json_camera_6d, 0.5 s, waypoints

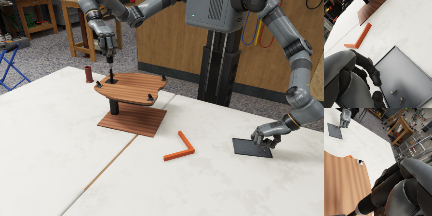R -221 -229 948, 1 89 45, 62 35 -71, 14, tips 6 32 121, 25 65 124, 6 60 123, -14 43 57. L 398 155 900, -6 88 46, 98 15 -15, 0, tips 18 -34 107, 25 -58 108, 6 -44 75, -13 -40 67. Base. Camera 1406, 2 -84 -54
{"right": {"position": [-0.221, -0.229, 0.948], "rotation": [0.788, -0.284, 0.546, 0.616, 0.348, -0.707], "gripper": 0.014, "thumb": [0.006, 0.032, 0.121], "index": [0.025, 0.065, 0.124], "middle": [0.006, 0.060, 0.123], "ring": [-0.014, 0.043, 0.057]}, "left": {"position": [0.398, 0.155, 0.900], "rotation": [0.205, -0.443, 0.873, 0.977, 0.148, -0.154], "gripper": 0.000, "thumb": [0.018, -0.034, 0.107], "index": [0.025, -0.058, 0.108], "middle": [0.006, -0.044, 0.075], "ring": [-0.013, -0.040, 0.067]}, "base": [0.000, 0.000, 0.000]}

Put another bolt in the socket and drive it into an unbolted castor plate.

{"right": {"position": [-0.223, -0.213, 0.959], "rotation": [0.789, -0.308, 0.532, 0.614, 0.359, -0.703], "gripper": 0.000, "thumb": [0.020, 0.063, 0.108], "index": [0.024, 0.049, 0.118], "middle": [0.006, 0.047, 0.116], "ring": [-0.013, 0.042, 0.057]}, "left": {"position": [0.396, 0.157, 0.900], "rotation": [0.205, -0.444, 0.872, 0.977, 0.146, -0.155], "gripper": 0.000, "thumb": [0.018, -0.034, 0.107], "index": [0.025, -0.058, 0.108], "middle": [0.006, -0.044, 0.075], "ring": [-0.013, -0.040, 0.067]}, "base": [0.000, 0.000, 0.000]}
